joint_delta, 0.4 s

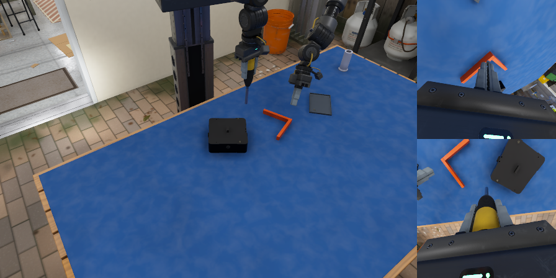R joints 98 -12 -111 92 -67 7 -7, 436 65 249, 1 0 -100, 34 -94 0, 36. L joints 49 58 -95 106 -18 -22 6, 460 279 70, 40 -39 -83, 85 -18 49, 2. Torso joints 853. Base. Camera 1326 -391 873, -68 22 -70, 33 94 -2

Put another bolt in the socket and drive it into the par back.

R501501501501500501500464 L442472473516690495109499 B500500500
